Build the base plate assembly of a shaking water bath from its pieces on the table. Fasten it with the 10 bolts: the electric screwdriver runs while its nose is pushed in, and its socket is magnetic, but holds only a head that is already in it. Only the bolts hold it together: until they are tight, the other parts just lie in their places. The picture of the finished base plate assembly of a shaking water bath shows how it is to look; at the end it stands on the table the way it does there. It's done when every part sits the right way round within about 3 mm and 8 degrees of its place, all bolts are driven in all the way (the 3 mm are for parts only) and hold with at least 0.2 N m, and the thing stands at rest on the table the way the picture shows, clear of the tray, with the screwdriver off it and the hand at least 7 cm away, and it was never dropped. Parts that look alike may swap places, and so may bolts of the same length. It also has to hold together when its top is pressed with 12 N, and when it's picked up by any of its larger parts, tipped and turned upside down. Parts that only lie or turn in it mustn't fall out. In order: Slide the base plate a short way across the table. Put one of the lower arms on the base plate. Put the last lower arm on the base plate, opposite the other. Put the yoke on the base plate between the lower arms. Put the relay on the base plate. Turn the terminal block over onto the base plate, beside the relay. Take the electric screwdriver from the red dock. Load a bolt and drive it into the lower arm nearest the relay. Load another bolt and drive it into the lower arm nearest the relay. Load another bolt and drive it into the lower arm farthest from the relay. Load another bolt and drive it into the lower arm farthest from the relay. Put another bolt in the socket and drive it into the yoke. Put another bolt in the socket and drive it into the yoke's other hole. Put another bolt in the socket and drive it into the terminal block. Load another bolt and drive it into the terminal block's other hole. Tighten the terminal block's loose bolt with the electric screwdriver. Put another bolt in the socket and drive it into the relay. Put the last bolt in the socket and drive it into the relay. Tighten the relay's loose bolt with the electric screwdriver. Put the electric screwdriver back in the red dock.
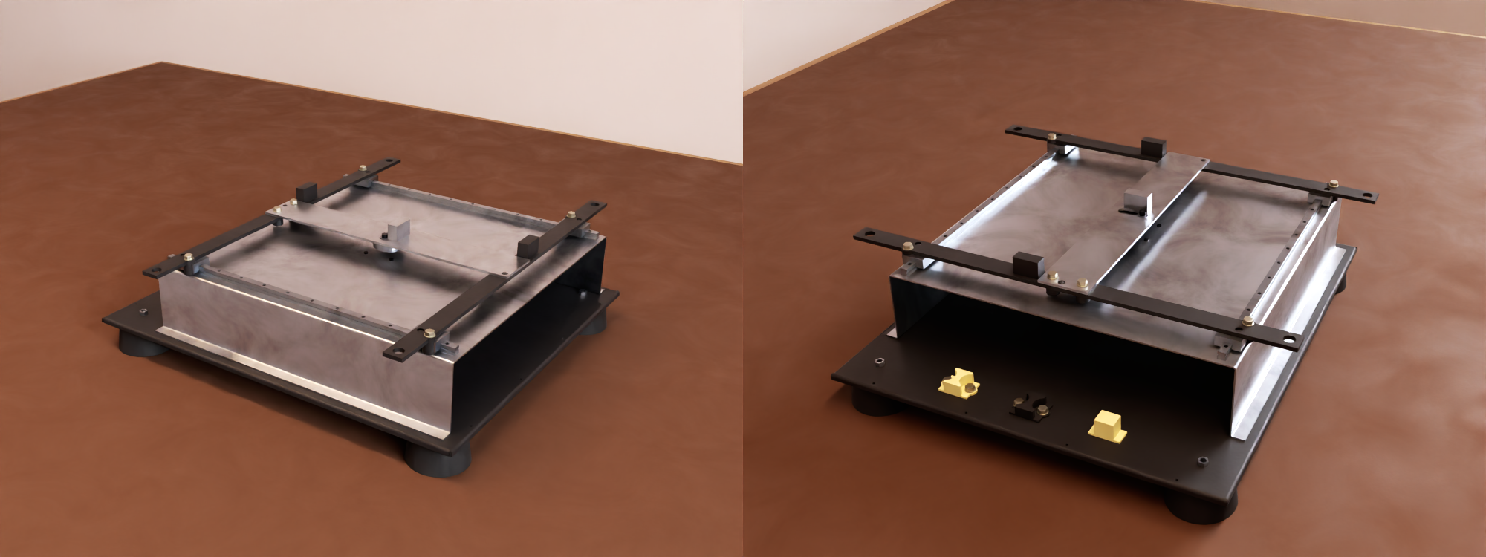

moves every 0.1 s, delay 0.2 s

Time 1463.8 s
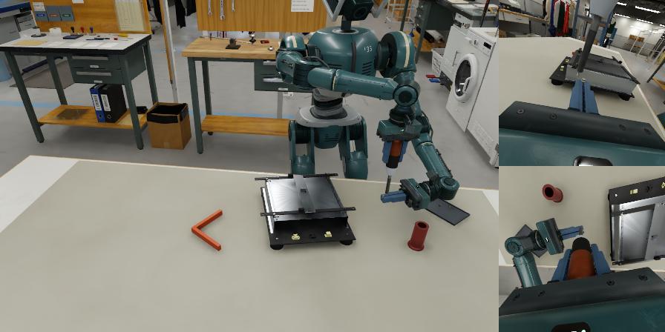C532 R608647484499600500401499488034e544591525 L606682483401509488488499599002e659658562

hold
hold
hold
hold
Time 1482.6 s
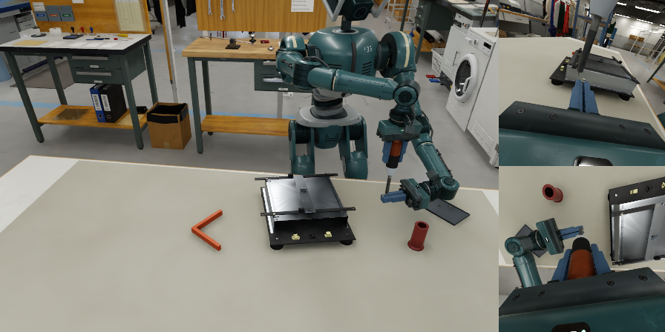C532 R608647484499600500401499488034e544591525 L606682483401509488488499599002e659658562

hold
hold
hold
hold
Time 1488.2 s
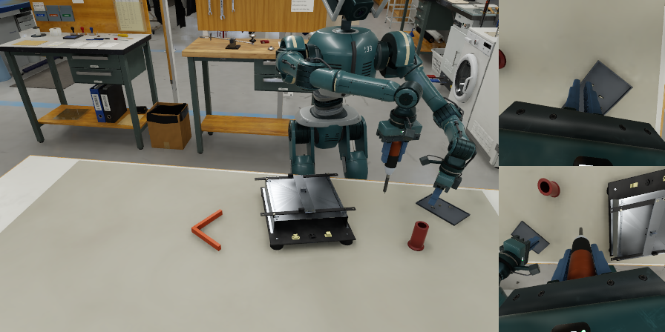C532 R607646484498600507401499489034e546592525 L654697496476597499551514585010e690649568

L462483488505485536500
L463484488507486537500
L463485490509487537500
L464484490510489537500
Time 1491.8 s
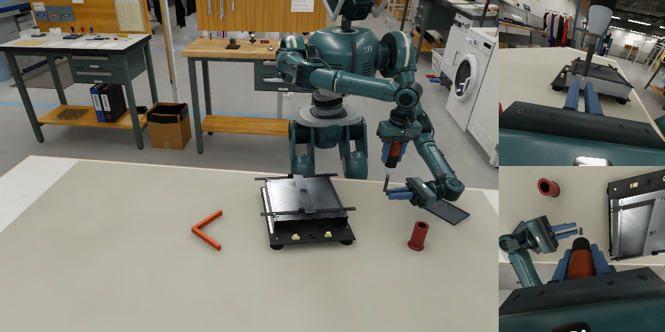C532 R607646484498600507401499489034e546592525 L610678483401500488488500599012e660657561

hold
hold
hold
hold
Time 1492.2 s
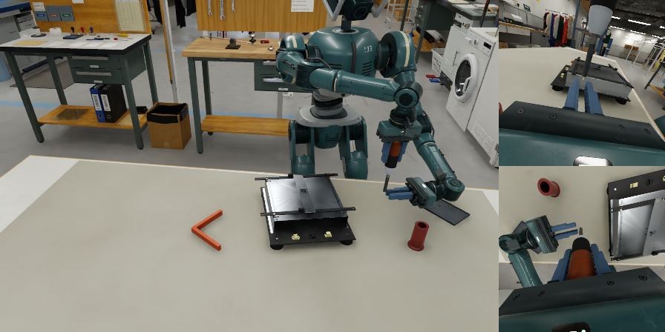C532 R607646484498600507401499489034e546592525 L610678483401500488488500599012e660657561

hold
hold
hold
hold
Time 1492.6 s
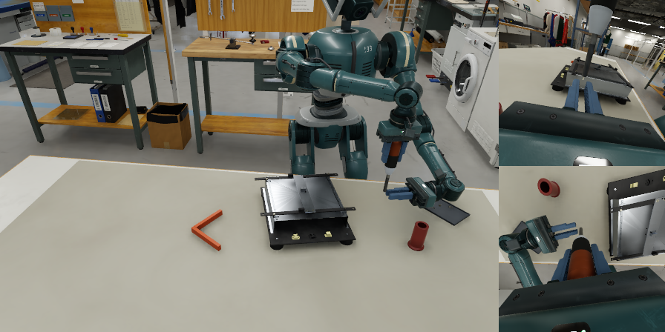C532 R607646484498600507401499489034e546592525 L610678483401500488488500599012e660657561

hold
hold
hold
hold
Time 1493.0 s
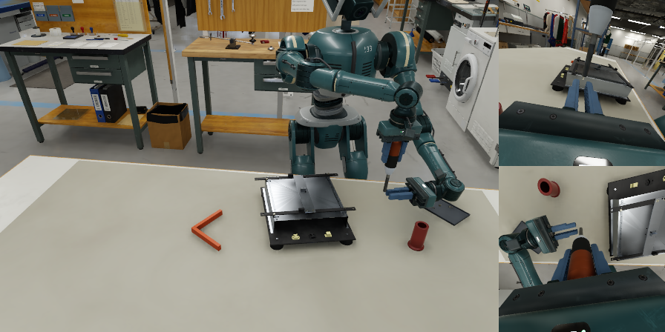C532 R607646484498600507401499489034e546592525 L610678483401500488488500599012e660657561

hold
hold
hold
hold
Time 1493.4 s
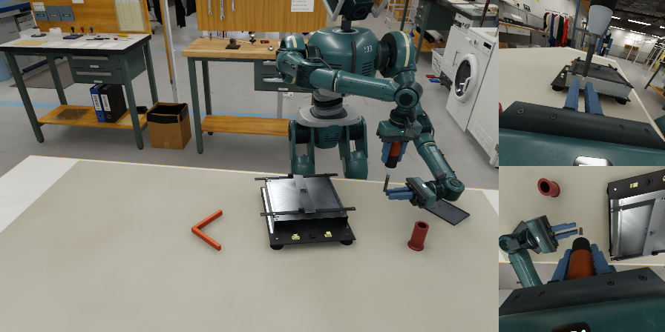C532 R607646484498600507401499489034e546592525 L610678483401500488488500599012e660657561

hold
hold
hold
hold
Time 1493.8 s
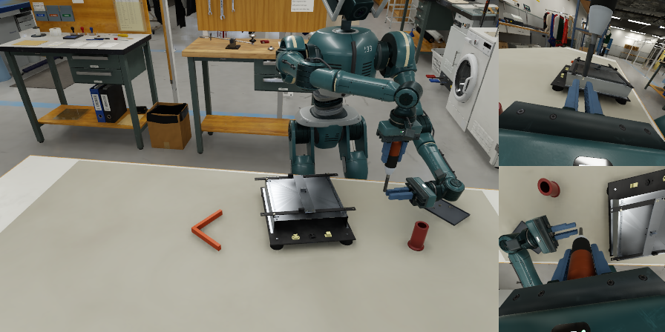C532 R607646484498600507401499489034e546592525 L610678483401500488488500599012e660657561

hold
hold
hold
hold
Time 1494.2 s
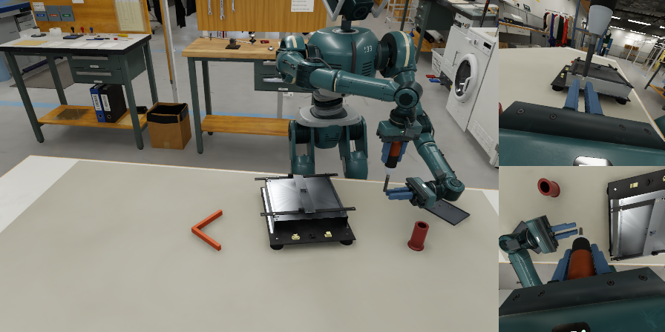C532 R607646484498600507401499489034e546592525 L610678483401500488488500599012e660657561

hold
hold
hold
hold
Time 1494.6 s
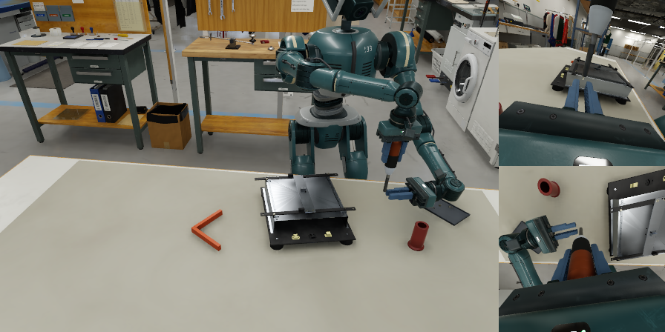C532 R607646484498600507401499489034e546592525 L610678483401500488488500599012e660657561

hold
hold
hold
hold
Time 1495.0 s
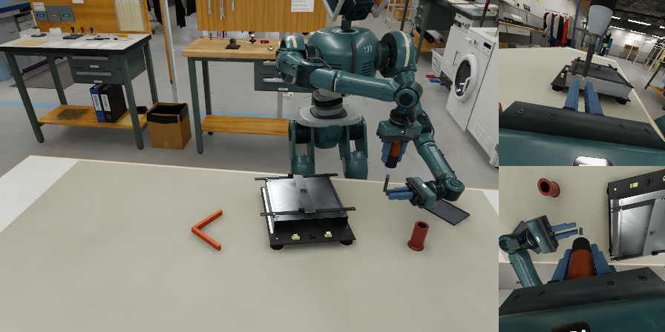C532 R607646484498600507401499489034e546592525 L610678483401500488488500599012e660657561

hold
hold
hold
hold
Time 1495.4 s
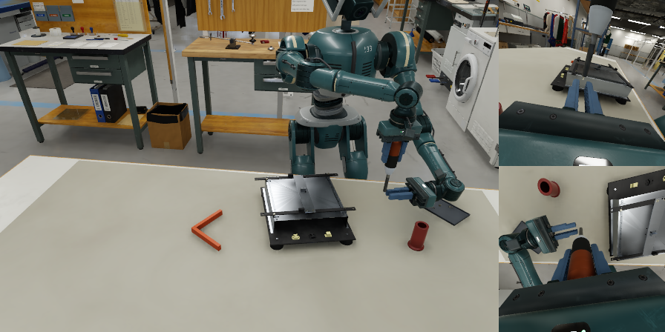C532 R607646484498600507401499489034e546592525 L610678483401500488488500599012e660657561

hold
hold
hold
hold
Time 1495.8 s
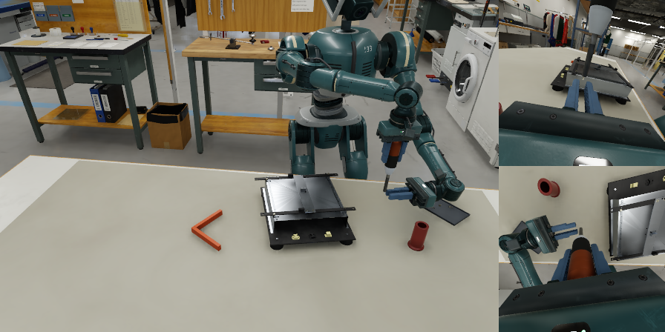C532 R607646484498600507401499489034e546592525 L610678483401500488488500599012e660657561

hold
hold
hold
hold
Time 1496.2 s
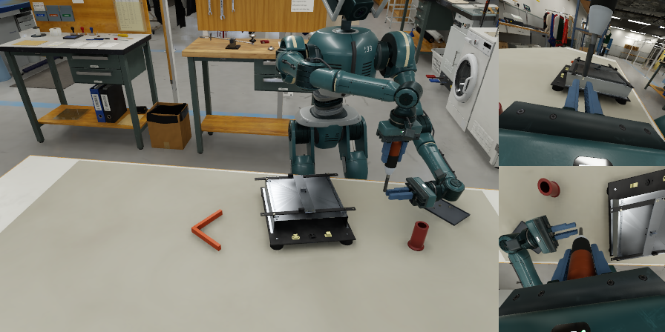C532 R607646484498600507401499489034e546592525 L610678483401500488488500599012e660657561

hold
hold
hold
hold
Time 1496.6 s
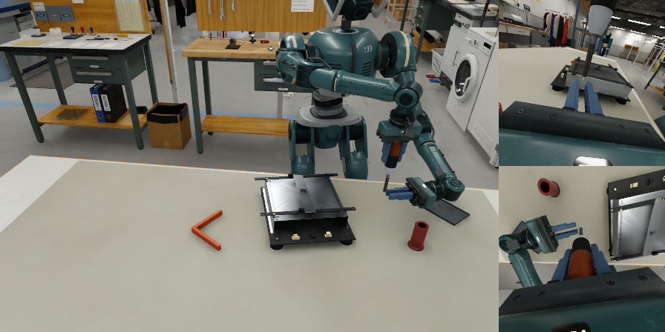C532 R607646484498600507401499489034e546592525 L610678483401500488488500599012e660657561

hold
hold
hold
hold
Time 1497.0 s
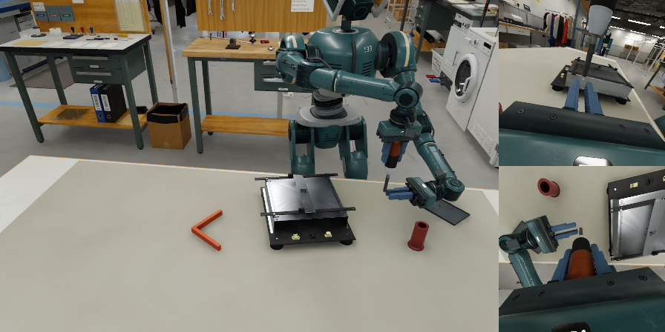C532 R607646484498600507401499489034e546592525 L610678483401500488488500599012e660657561

hold
hold
hold
hold
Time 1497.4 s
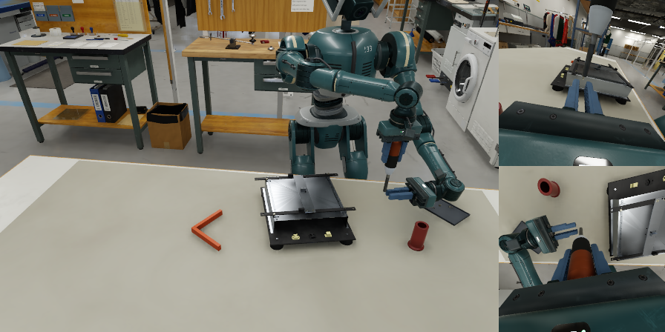C532 R607646484498600507401499489034e546592525 L610678483401500488488500599012e660657561

hold
hold
hold
hold
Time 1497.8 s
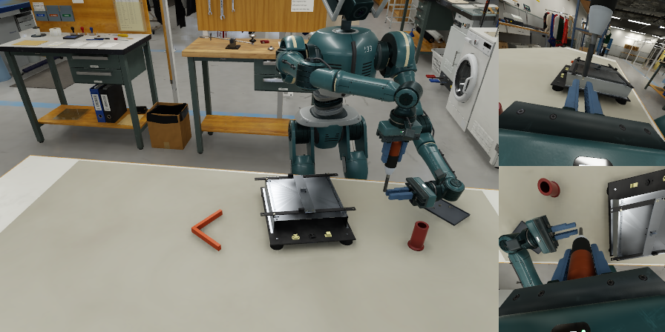C532 R607646484498600507401499489034e546592525 L610678483401500488488500599012e660657561

hold
hold
hold
hold
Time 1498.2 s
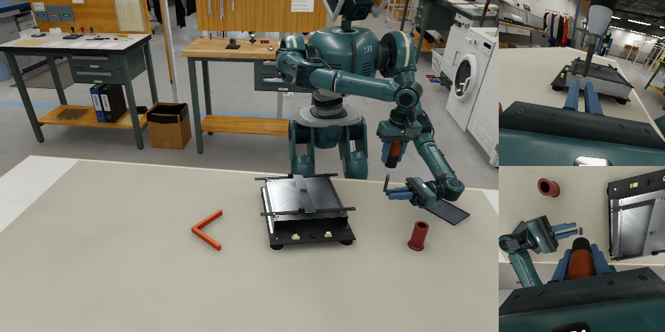C532 R607646484498600507401499489034e546592525 L610678483401500488488500599012e660657561

hold
hold
hold
L499500500
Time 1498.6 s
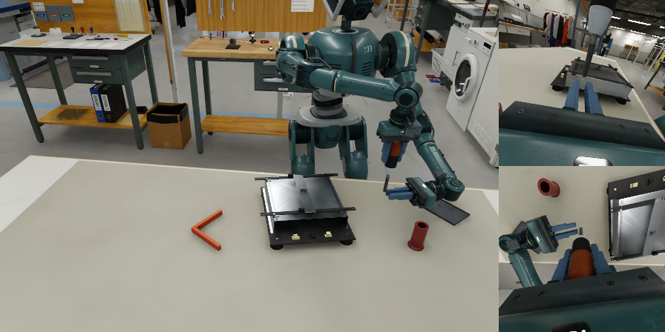C532 R607646484498600507401499489034e546592525 L610678483401500488488500599012e660657561

L497500500
L495499500
L492499500
L491500499
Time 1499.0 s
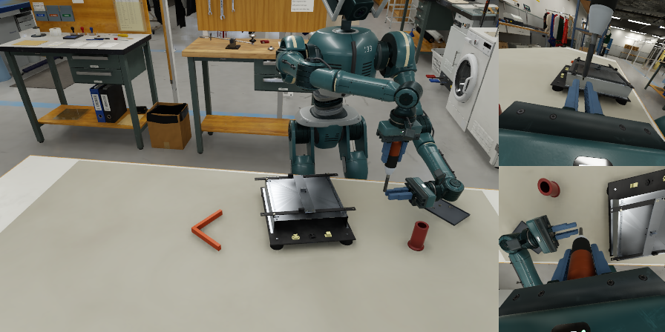C532 R607646484498600507401499489034e546592525 L609678483401499488488500599012e660657561

L491500499
L494499499
L497498500
hold
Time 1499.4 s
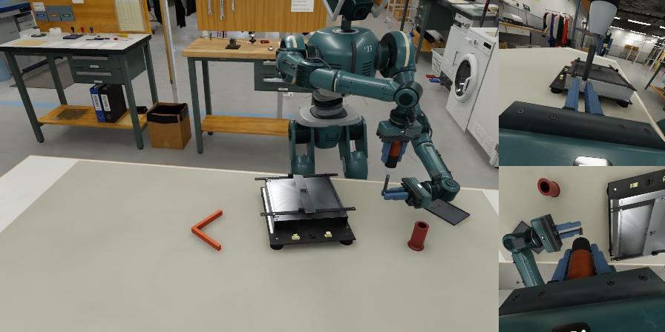C532 R607646484498600507401499489034e546592525 L605678483401499488488500599012e658657561

hold
L500500500500500500488
hold
hold
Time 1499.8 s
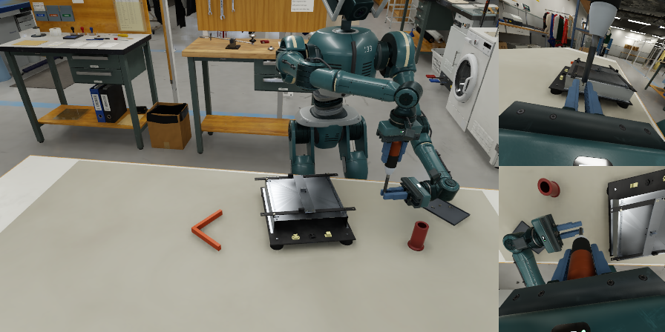C532 R607646484498600507401499489034e546592525 L605677483401500488488500599008e658657561

R499500501
R501499501
hold
hold
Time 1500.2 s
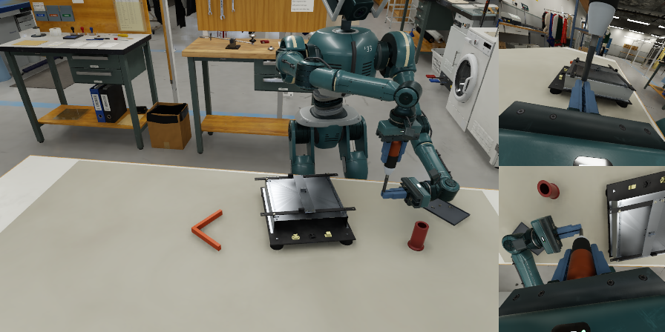C532 R607646484497600506401498489034e547591525 L605678483401500489489500599002e658657561

hold
hold
hold
hold
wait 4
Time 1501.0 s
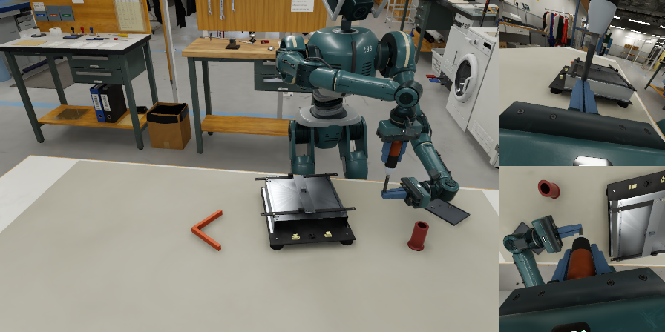C532 R607646484498600506401498489034e546591525 L605678483401500489489500599001e658657561

hold
hold
hold
hold
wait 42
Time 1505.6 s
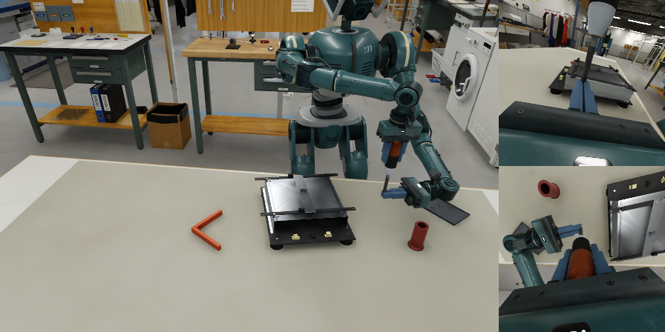C532 R607646484498600506401498489034e546591525 L605677483401500489489500599001e658657561

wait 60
L500501500500499500514
L500501500500499500511
hold
hold
hold
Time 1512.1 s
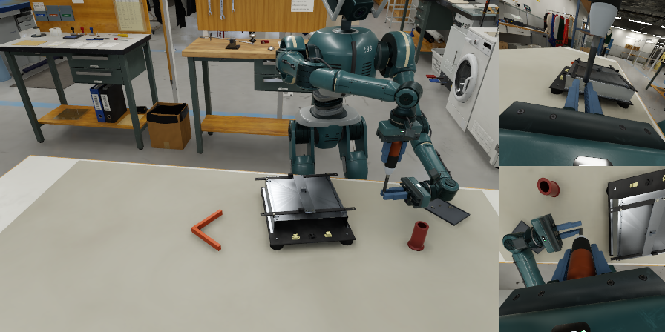C532 R607646484498600507401499489034e547592525 L605678483401500488488500599012e658657561

L501500500
L503501500
L508501501
L512501501
L511501501
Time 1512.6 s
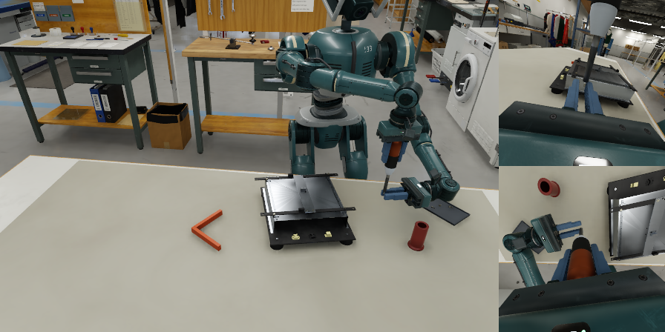C532 R607646484498600507401499489034e546592525 L607678483401500488488500599012e658657561

L508501501
L504501501
hold
hold
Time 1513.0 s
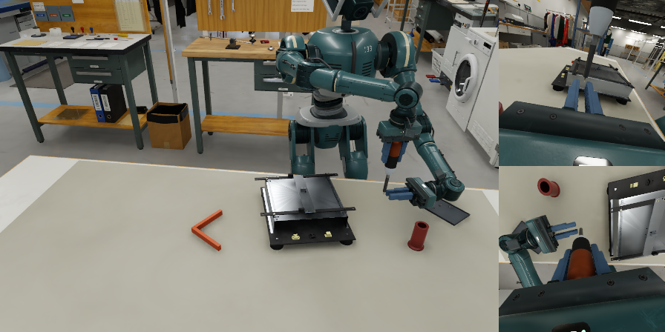C532 R607646484498600507401499489034e546592525 L610678483401500488488500599012e660657561

hold
hold
hold
hold
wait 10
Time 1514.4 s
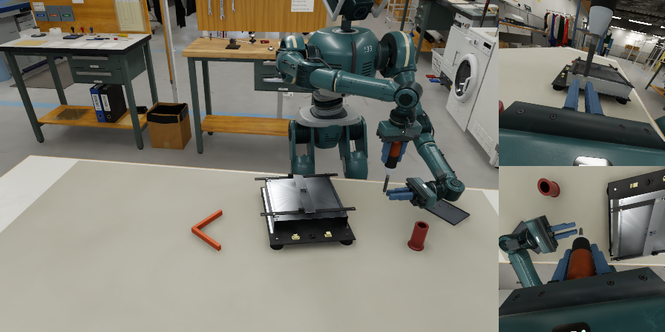C532 R607646484498600507401499489034e546592525 L610678483401500488488500599012e660657561

hold
hold
hold
hold
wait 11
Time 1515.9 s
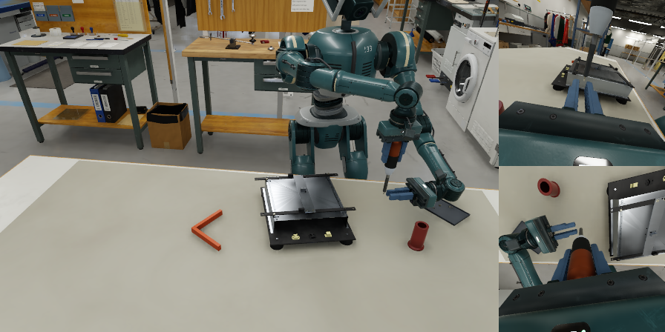C532 R607646484498600507401499489034e546592525 L610678483401500488488500599012e660657561

hold
hold
hold
hold
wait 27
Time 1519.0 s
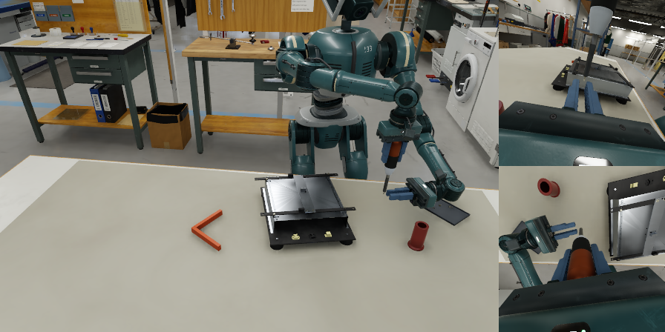C532 R607646484498600507401499489034e546592525 L610678483401500488488500599012e660657561

hold
hold
hold
hold
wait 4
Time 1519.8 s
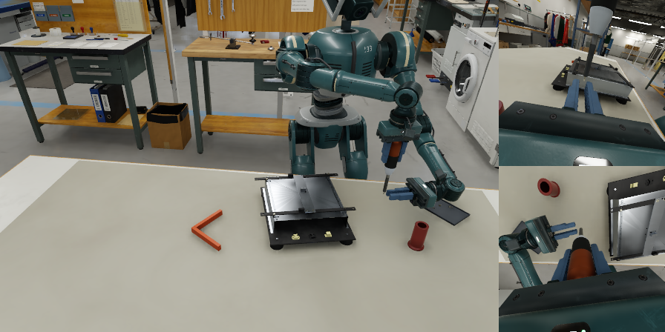C532 R607646484498600507401499489034e546592525 L610678483401500488488500599012e660657561

hold
hold
hold
hold
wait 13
